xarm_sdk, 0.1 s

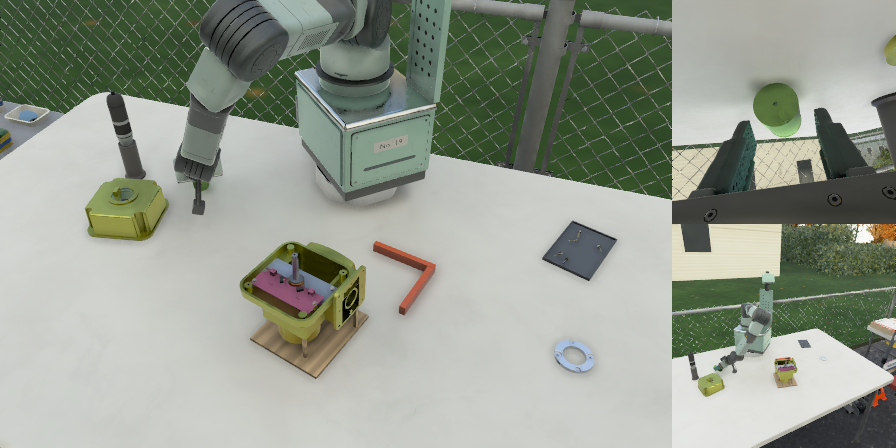R 341 -132 40, -10 -76 -64, 99 -13 0, 56. Camera 514 995 810, -32 -69 -65, -91 42 0
arm.set_servo_cartesian([340.8, -132.2, 40.2, -179.8, 49.9, 82.7])
arm.set_gripper_position(505)

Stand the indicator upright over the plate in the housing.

arm.set_servo_cartesian([340.8, -132.2, 26.2, -179.8, 49.8, 82.7])
